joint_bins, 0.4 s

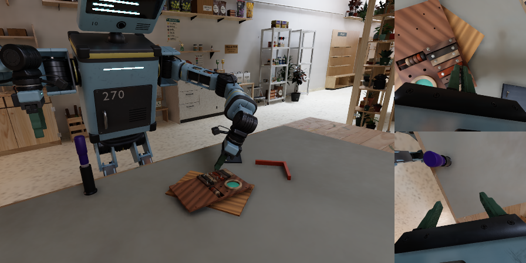R joints 118 77 -87 134 -81 97 -29, 338 -331 282, 0 0 -100, 100 -7 0, 85. L joints 93 36 -94 67 111 -77 -106, 514 216 61, -31 -36 -88, -76 65 1, 6. Torso joints 457. Base. Camera 1142 -281 472, -80 51 -31, 55 83 -3

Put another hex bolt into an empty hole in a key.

128 128 128 128 128 128 128 198 126 125 129 121 130 127 124 0 128 128 128 128
